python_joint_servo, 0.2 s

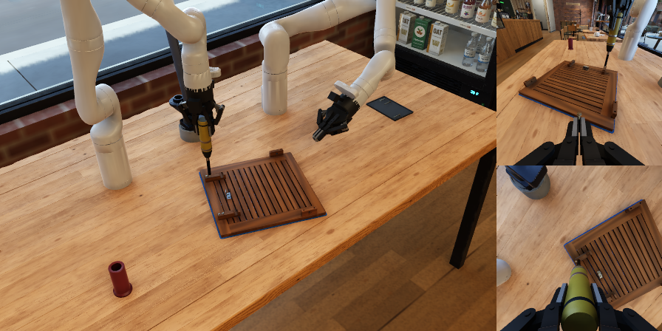R joints 19 7 -28 120 3 53 -102, 266 -114 971, 0 2 -100, 80 61 1, 33. L joints -64 73 -62 117 4 38 103, 400 227 865, -3 -87 -49, -100 1 4, 2. Camera 1337 -752 1770, -64 47 -61, 62 79 -4
right.servo_j([0.336, 0.122, -0.496, 2.094, 0.052, 0.925, -1.778])
right.gripper.move(0.033)
left.servo_j([-1.125, 1.274, -1.090, 2.041, 0.064, 0.668, 1.798])
left.gripper.move(0.002)

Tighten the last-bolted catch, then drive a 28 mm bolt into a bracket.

right.servo_j([0.338, 0.120, -0.496, 2.096, 0.055, 0.923, -1.782])
right.gripper.move(0.023)
left.gripper.move(0.000)
